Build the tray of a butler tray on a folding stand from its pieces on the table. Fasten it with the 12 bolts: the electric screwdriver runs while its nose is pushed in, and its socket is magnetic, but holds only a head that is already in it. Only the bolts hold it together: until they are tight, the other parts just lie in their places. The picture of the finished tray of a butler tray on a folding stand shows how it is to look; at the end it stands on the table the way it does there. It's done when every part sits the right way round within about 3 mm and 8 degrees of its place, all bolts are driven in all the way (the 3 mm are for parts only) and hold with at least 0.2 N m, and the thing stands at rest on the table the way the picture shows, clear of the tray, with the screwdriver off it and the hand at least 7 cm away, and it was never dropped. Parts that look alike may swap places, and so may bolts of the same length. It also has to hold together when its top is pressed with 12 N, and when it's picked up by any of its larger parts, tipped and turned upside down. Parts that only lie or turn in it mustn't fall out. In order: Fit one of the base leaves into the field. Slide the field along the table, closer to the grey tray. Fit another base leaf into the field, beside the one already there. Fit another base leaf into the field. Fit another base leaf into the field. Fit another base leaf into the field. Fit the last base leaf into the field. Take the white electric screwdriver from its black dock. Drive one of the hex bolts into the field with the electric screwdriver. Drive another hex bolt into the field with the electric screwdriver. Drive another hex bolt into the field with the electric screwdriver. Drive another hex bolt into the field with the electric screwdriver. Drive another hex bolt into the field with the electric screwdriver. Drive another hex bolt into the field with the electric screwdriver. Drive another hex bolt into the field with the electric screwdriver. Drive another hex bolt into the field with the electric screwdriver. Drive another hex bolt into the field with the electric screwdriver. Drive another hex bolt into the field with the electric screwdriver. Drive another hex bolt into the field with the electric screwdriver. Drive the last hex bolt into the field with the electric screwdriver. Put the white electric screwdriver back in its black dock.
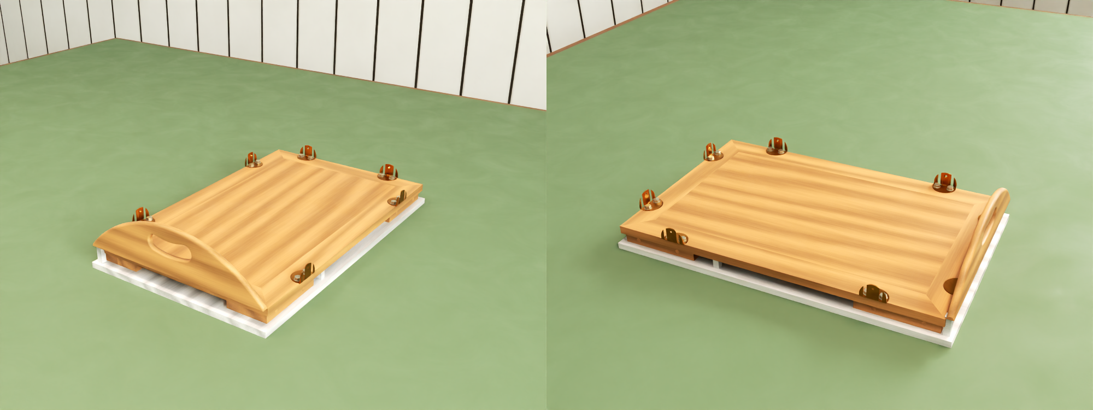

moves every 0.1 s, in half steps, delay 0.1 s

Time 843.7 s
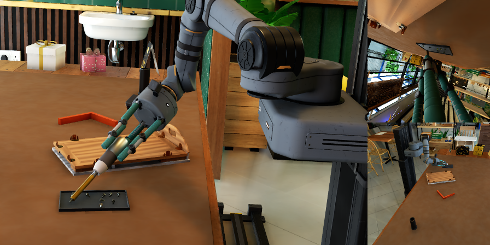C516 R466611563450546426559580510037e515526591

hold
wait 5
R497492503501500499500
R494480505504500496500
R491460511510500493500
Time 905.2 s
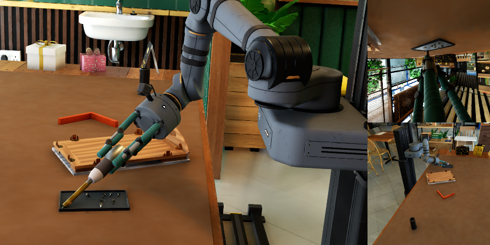C516 R465613555444546431578558475037e517526586

R510490510
R512490516
R516492520
R516494520
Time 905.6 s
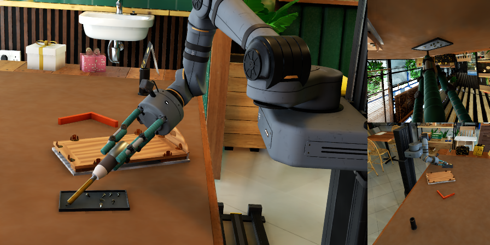C516 R467612558444547432578557475037e518524586

R511498512
hold
hold
hold
hold
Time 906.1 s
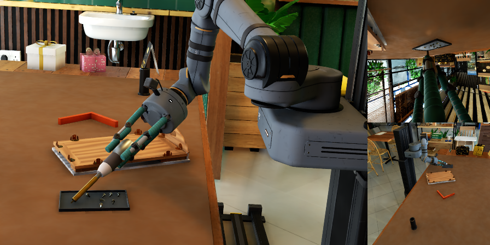C516 R469611560444546431578557475037e520524588

hold
hold
hold
hold
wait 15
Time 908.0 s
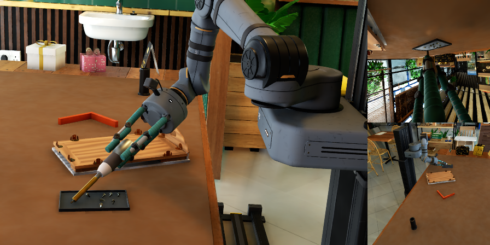C516 R469612560444546431578557475037e520524588

hold
hold
hold
hold
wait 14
